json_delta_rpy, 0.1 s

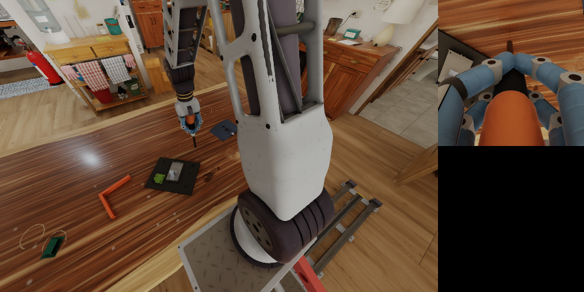R 735 -22 942, -1 -1 -100, -17 -99 2, 0, tips 20 -3 145, 18 8 146, -18 6 145, -18 -6 146. Base. Head -34 50. Camera 271 147 1387, 53 -36 -77, -56 -83 0

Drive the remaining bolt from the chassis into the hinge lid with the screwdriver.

{"arm": {"position": {"x": 0.6, "y": -22.2, "z": 0.5}, "rotation": {"roll": 0.1, "pitch": -0.2, "yaw": -2.4}}}
